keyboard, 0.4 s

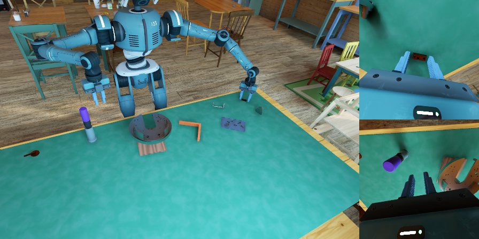R -343 624 817, 0 100 0, 81 0 58, 24. L 513 859 1233, 0 100 0, -89 0 46, 46. Base. Camera 876, 4 66 75, 100 -6 0

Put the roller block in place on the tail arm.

L> f2
